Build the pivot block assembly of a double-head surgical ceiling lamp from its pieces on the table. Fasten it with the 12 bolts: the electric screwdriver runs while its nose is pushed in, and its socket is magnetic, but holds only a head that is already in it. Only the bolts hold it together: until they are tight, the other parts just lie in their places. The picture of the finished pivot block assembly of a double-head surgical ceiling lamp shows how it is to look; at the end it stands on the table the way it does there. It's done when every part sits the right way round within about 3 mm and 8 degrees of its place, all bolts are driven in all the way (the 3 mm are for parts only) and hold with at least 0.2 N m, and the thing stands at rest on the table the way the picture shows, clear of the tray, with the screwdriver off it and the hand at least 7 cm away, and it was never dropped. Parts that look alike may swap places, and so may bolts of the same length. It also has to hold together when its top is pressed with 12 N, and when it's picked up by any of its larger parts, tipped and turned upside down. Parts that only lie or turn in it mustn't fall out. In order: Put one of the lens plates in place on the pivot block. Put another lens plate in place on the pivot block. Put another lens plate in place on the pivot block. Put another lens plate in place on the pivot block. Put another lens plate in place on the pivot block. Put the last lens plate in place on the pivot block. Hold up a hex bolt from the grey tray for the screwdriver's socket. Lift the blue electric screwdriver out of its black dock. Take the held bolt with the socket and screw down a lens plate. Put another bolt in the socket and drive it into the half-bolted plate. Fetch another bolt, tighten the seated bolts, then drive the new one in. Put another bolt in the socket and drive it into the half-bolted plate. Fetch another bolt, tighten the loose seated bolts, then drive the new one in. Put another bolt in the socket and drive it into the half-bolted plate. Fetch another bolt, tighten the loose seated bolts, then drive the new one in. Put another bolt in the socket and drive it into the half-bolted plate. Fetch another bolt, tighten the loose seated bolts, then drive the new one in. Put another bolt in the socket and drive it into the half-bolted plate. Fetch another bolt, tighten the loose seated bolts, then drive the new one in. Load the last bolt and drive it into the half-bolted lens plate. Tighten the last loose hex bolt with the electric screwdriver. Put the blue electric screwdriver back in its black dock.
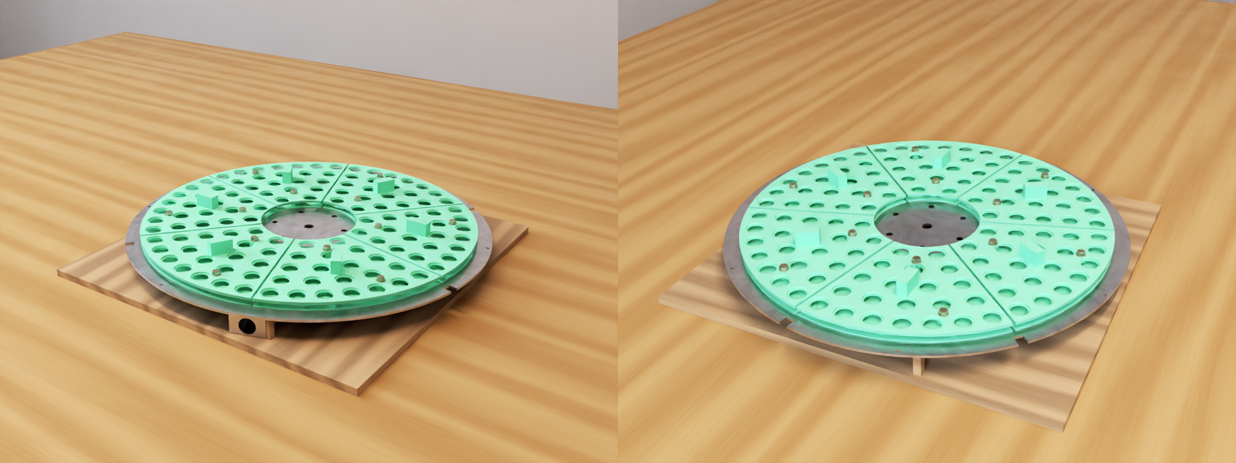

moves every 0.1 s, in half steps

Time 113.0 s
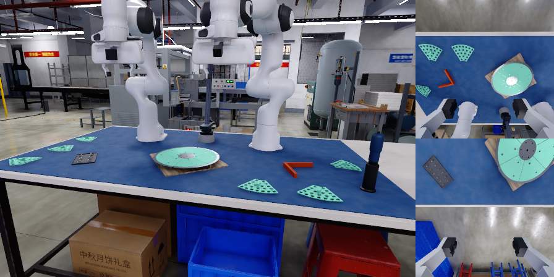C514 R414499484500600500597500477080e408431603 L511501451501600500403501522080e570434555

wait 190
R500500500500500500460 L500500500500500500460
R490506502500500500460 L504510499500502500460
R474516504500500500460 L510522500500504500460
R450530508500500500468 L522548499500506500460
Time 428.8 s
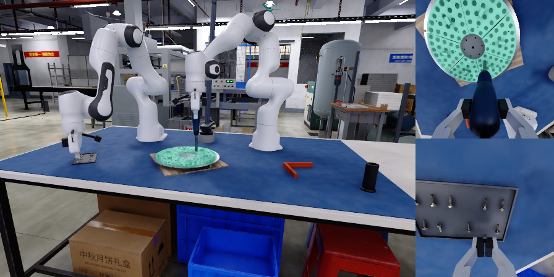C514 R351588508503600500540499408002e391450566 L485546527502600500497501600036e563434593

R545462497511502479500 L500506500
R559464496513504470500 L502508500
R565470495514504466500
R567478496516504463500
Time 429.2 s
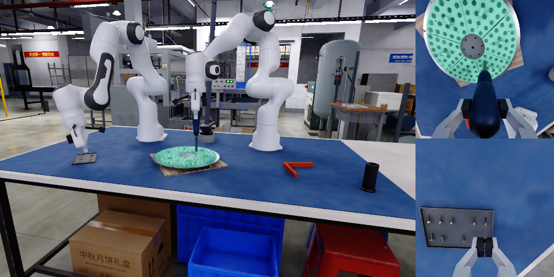C514 R364581507524597509538500408002e392446571 L485546527502600500497500600036e563434593

R567484496516504463500 L500506502
R566486494515504461500
R568488494515504461500
R568488494515506461500
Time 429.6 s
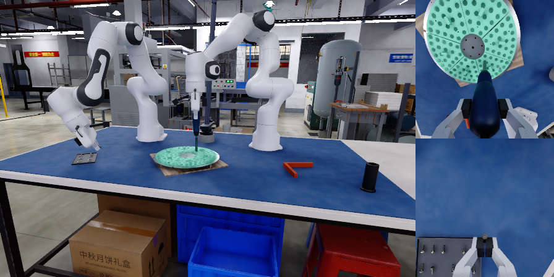C514 R378578506549585518535500406002e390447570 L485546528502600499497501600036e563434593

R568488494513506462500
R566486494513506462500
R566486494513504462500
R566488494513504462500 L500506500
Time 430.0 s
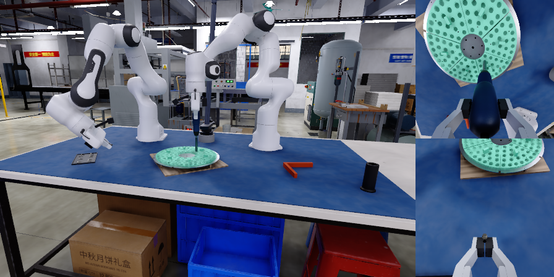C514 R393576505570567523532500405002e388450566 L485546528502600499497501600036e563434593

R566488494513506462500
R566488492513506462500
R564488493513506460500 L502506500
R565488495511504460500
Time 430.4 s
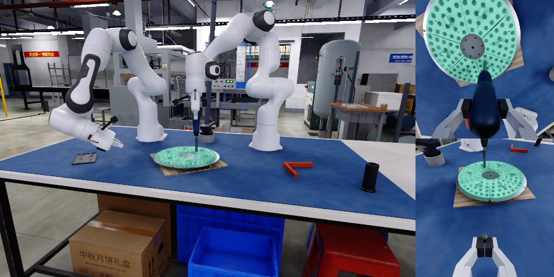C514 R405573503585547525528500404002e385456561 L485546527502600499497501600036e563434592

R561486496510504465500
R557486496511504469500e495526479
R549490500508504473500 L500506500
R543494506505502478500
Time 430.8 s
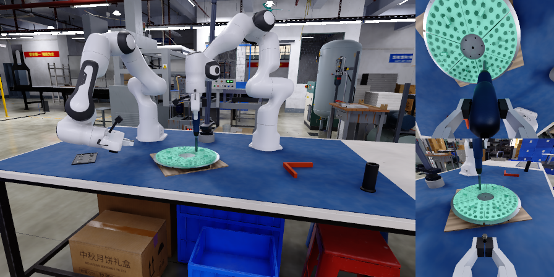C514 R418570503594523525526500403002e383461557 L485547527502600499497501600036e563434592

R529496507505502486500
R520498505504500491500 L502506500
hold
hold
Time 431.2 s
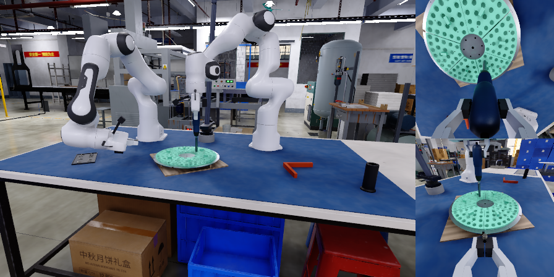C514 R422570503595517526526500403002e383463556 L485547527502600500497500600036e563434592

L500506502
hold
hold
L502506500
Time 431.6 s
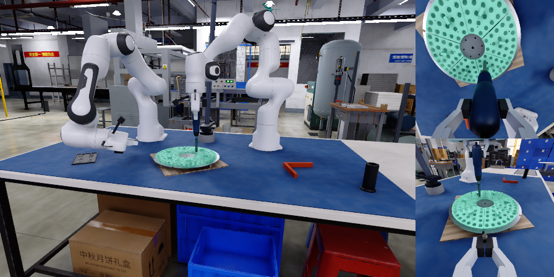C514 R422570503595517525526500403002e383463556 L485547528502600499497501600036e563434592

hold
hold
hold
hold
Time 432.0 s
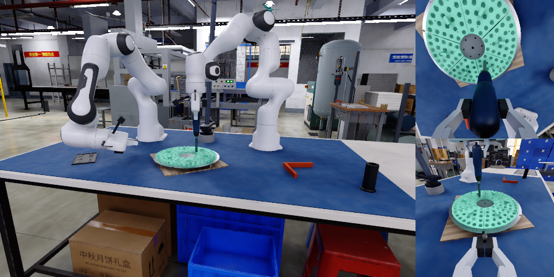C514 R422570503595517525526500403002e383463556 L485547528502600499497501600036e563434592

hold
L500506500
hold
hold
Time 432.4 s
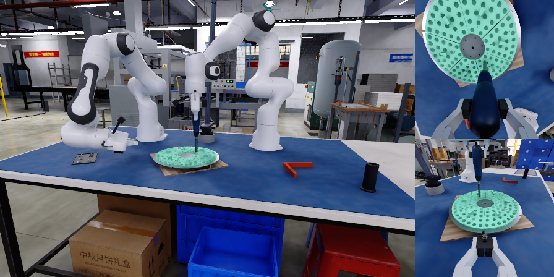C514 R422570503595517525526500403002e383463556 L485547528502600499497501600036e563434592

hold
hold
hold
hold
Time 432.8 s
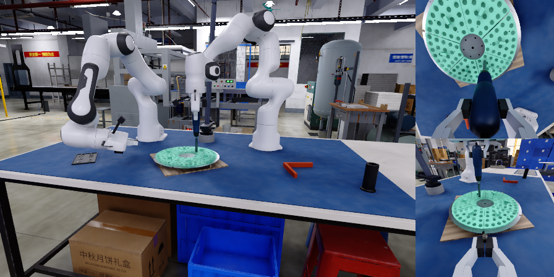C514 R422570503595517525526500403002e383463556 L485547527502600499496501600036e563434592

hold
hold
hold
hold
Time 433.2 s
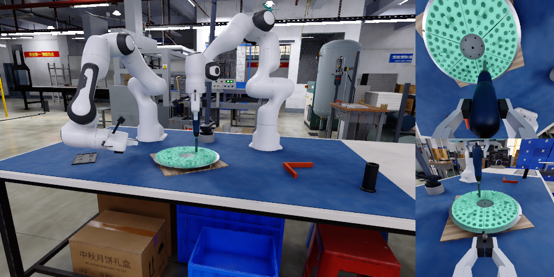C514 R422570503595517525526500403002e383463556 L485547527502600499496501600036e563434592

hold
hold
hold
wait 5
L502496500
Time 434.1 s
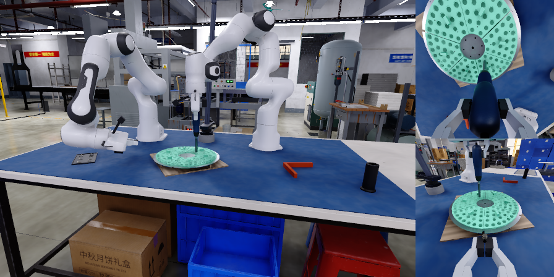C514 R422570503595517525526500403002e383463556 L485547527502600499496501600036e563434592

L502488500
L502480501
L501472506
L505476519
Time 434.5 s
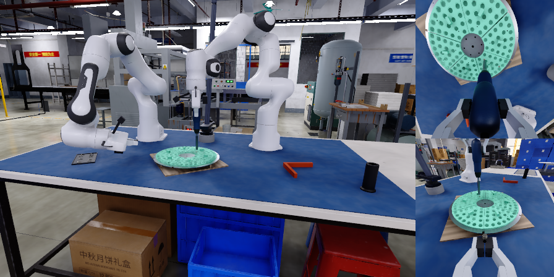C514 R422570503595517526526500403002e383463556 L485543528501600499497501600036e564435596

L513488536
L521496551
L521498553e529516559
L517498545
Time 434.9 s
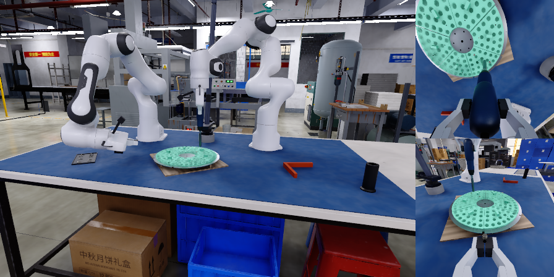C514 R422570503595517526526500403002e383463556 L490542539501600499497501600036e570437607

L512500534
L507506519
L503508505
hold
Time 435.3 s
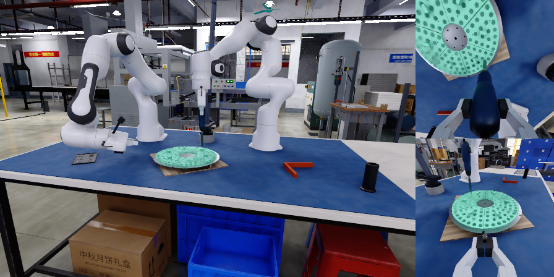C514 R422570503595517525526500403002e383463556 L491544542502600499497501600036e572439611

L500500500
hold
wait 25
L500502500
L500508500
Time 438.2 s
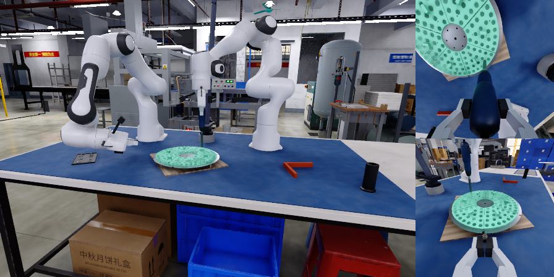C514 R422570503595517525526500403002e383463556 L491544542502600499497501600036e572438610

L500510500
L500508500
L500504500
L500504500
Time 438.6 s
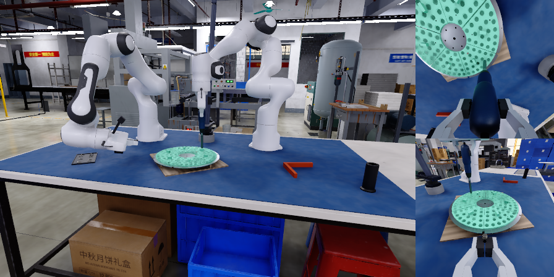C514 R422570503595517525526500403002e383463556 L491546542502600499497501600036e571438609

L500504500
L500506500
L500508500
L502508501
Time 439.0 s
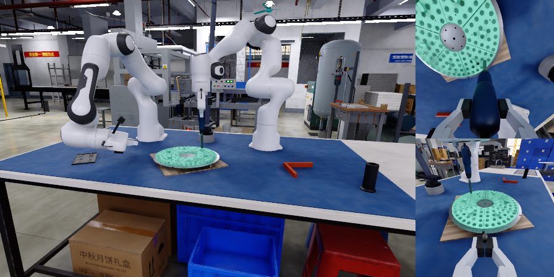C514 R422570503595517525526500403002e383463556 L491546542502600499496501600036e571438608

L502508501
hold
L500506500
hold
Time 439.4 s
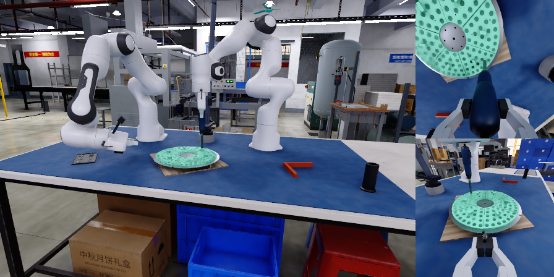C514 R422570503595517525526500403002e383463556 L491547542502600499496501600036e571438608

hold
hold
hold
L500506502
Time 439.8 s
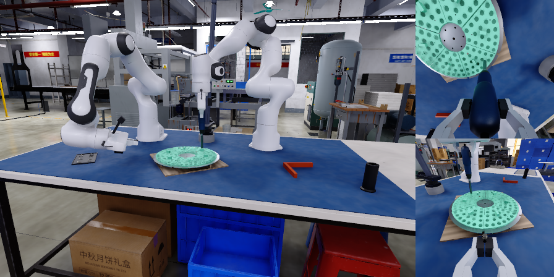C514 R422570503595517525526500403002e383463556 L491547542502600499496501600036e571438608

hold
hold
hold
hold
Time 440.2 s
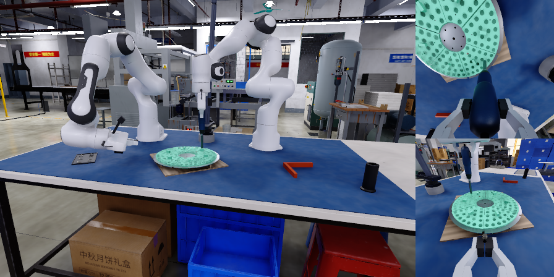C514 R422570503595517525526500403002e383463556 L491547542502600499496501600036e571438608

hold
L502506500
hold
hold
hold
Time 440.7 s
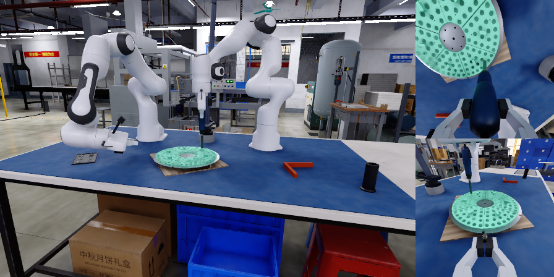C514 R422570503595517525526500403002e383463556 L491547542502600500496500600036e571437608

hold
hold
hold
hold
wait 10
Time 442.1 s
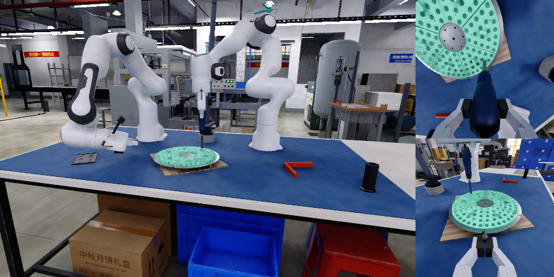C514 R422570503595517525526500403002e383463556 L491547542502600500496500600036e571437608

hold
L500504502e507490478
Le516482457
Le516480449
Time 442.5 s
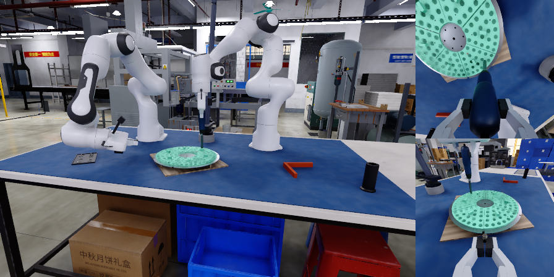C514 R422570503595517526526500403002e383463556 L491547542502600499496501600036e573436604

Le515482451
Le513486454
Le514488455
Le512490458
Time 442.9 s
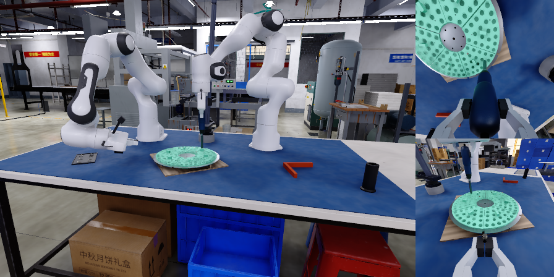C514 R422570503595517526526500403002e383463556 L491547542502600499496501600036e576433595

L502502500
L502492500e510498491
L500480502
L498466500
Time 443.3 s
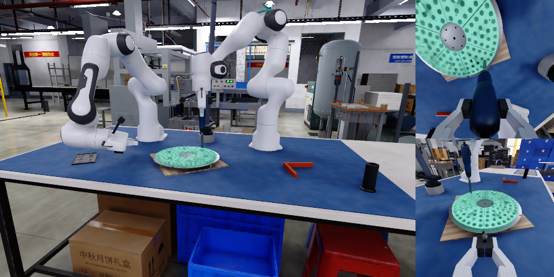C514 R422570503595517525526500403002e383463556 L491544542502600499497501600036e579432592

L483456490
L468454479
L447454468
L430456459
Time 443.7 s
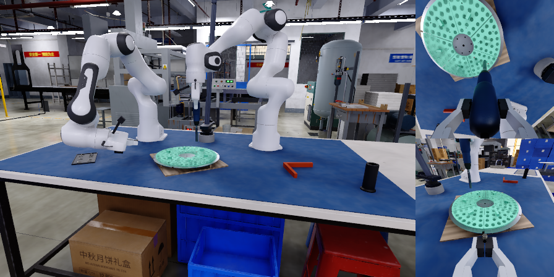C514 R422570503595517525526500403002e383463556 L484536538502600499497501600036e578432591

L421460455
L419460454
L419460454
L418462452
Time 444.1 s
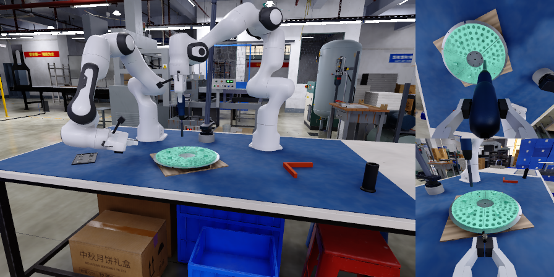C514 R422570503595517525526500403002e383463556 L465526528502600499496501600036e568432576

L418466452
L418470452501500504500
L416474452
L416480452
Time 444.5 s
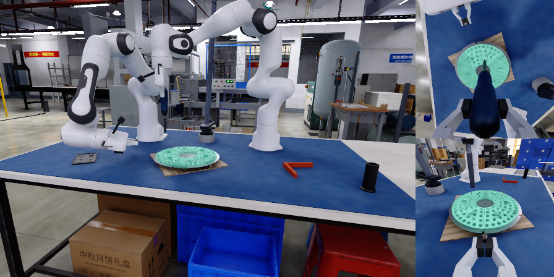C514 R422570503595517525526500403002e383462556 L447520517501600500497500600036e557436559

L416484452
L418486452
L426490458
L438494464
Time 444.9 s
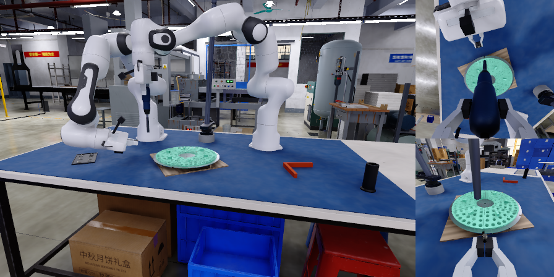C514 R422570503595517525526500403002e383463556 L430518508501600500496500600036e545446545

L448498473
L458502479
L470504485
L481504488
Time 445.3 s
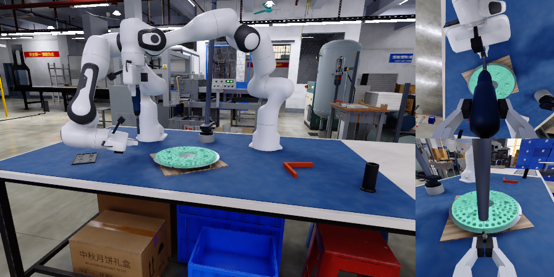C514 R422570503595517525526500403002e383463556 L422519503501600500496500600036e536454541

hold
hold
L498498500
hold
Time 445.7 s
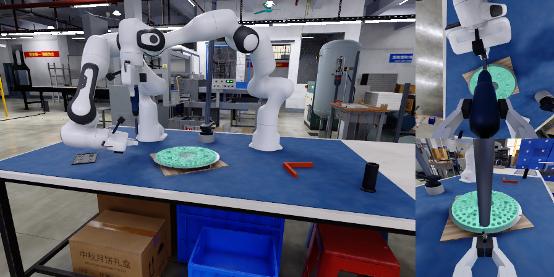C514 R422570503595517525526500403002e383463556 L421519503501600500496501600036e535456540

hold
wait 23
L500500500
L502504500
L502510500
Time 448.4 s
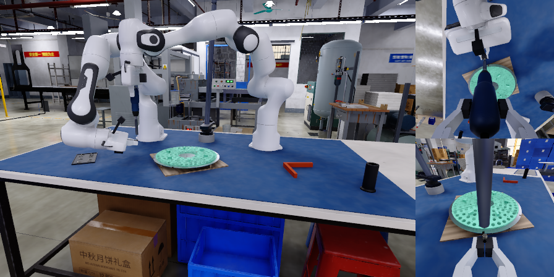C514 R422570503595517525526500403002e383463556 L421520503501600500497500600036e535456540

L500512500
L500510500
L500510500
L500508500
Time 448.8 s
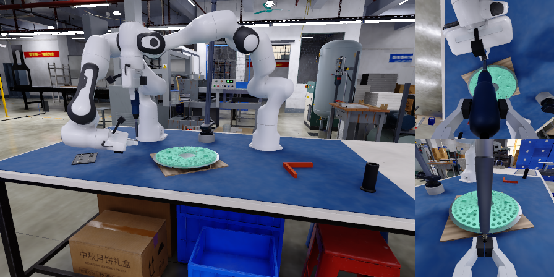C514 R422570503595517525526500403002e383463556 L421523503501600499497501600036e535456540

L500510500
L500508500
L500506500
L500502500
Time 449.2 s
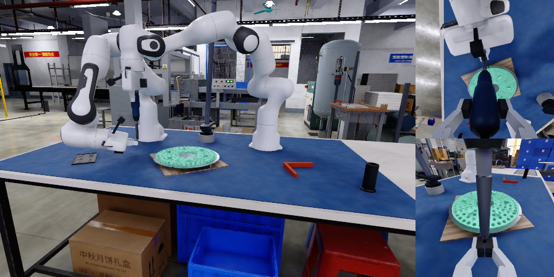C514 R422570503595517525526500403002e383463556 L421525503501600500497500600036e535456539

L500504500
L500504500
L500506500
L500508500
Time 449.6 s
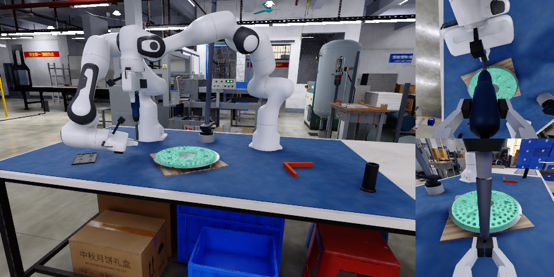C514 R422570503595517525526500403002e383463556 L421525503501600500497500600036e535456539

L500510500
hold
L500510500
hold
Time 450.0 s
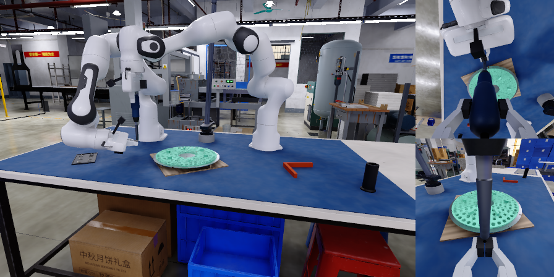C514 R422570503595517525526500403002e383463556 L421526503501600500496501600036e535457539

L500510500
hold
hold
L500506502500498500500
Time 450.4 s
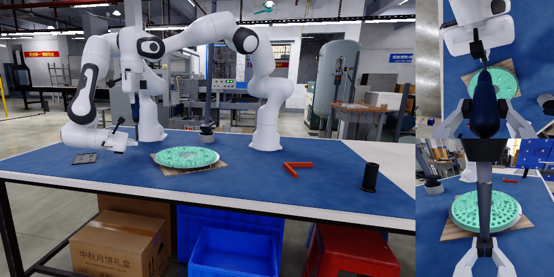C514 R422570503595517525526500403001e383463556 L421526503501600500496500600036e535457539

L502504500500492500500
L502502500500486500500
L502502500500480500500
L500502500500482500500
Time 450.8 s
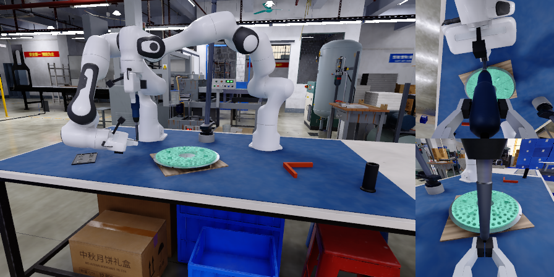C514 R422570503595517526526500403001e383463556 L421526503501600500487500599036e535456540

hold
R500498500500500500514
R500498502500500500513
hold
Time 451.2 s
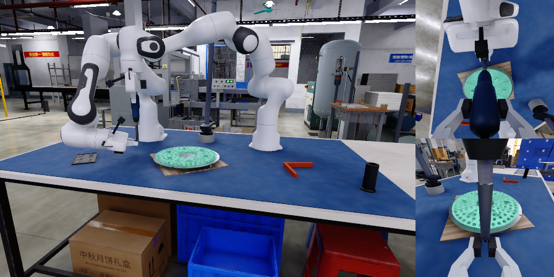C514 R422570503595517526526500403015e383462556 L421526503501600500483501599036e535457540

R500500500
L502496500
hold
hold
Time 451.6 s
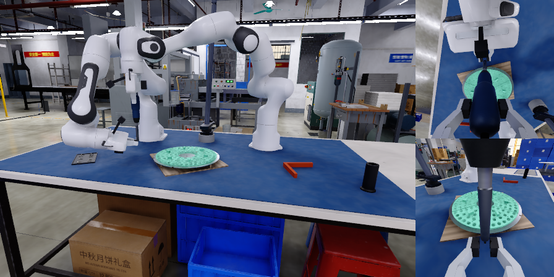C514 R422570503595517526526500403014e383462556 L421527503501600500483500599036e535456540

hold
L500492500500502500500
L500486500500506500500
L500482500500508500500
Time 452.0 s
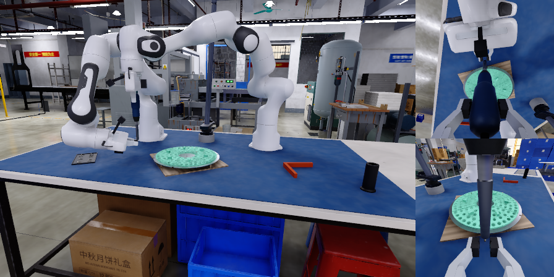C514 R422570503595517526526500403014e383462556 L421525503501600500486500599036e535456540

L500480500500508500500
L498480500500508500500
L498482500500510500500
L500488500500510500500
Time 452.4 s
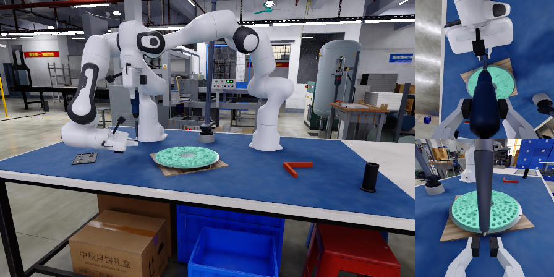C514 R422570503595517526526500403014e383462556 L421521503501600500493500600036e535456540

L500490500500508500500
L500492500500506500500
hold
hold
hold
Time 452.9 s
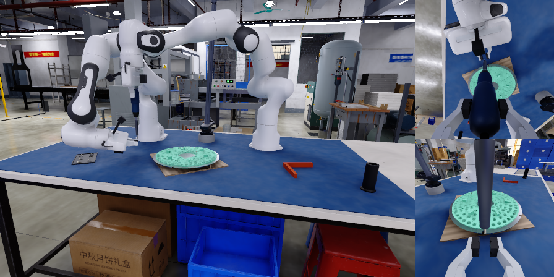C514 R422570503595517526526500403014e383462556 L421520503501600500497500600036e535456540

hold
hold
hold
hold
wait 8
